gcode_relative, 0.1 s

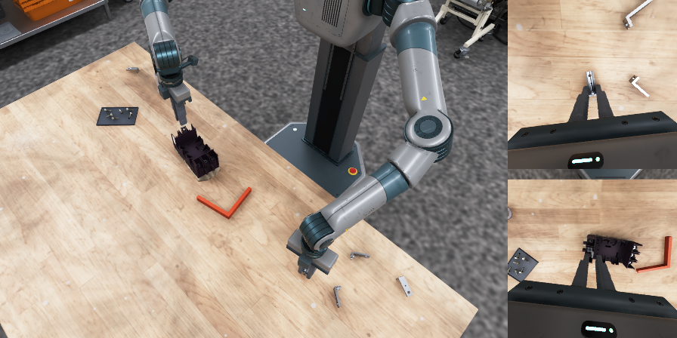R 639 -138 161, 0 -1 -100, 14 99 -1, 16. L 682 478 15, 0 0 -100, -16 99 0, 18. Base. Camera 1073 666 1083, -41 -42 -81, -72 69 0

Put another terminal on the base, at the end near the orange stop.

T2 G91 G1 X-0.7 Y-1.5 Z14.7 A-0.5 B0.5 C0.5 S0.4
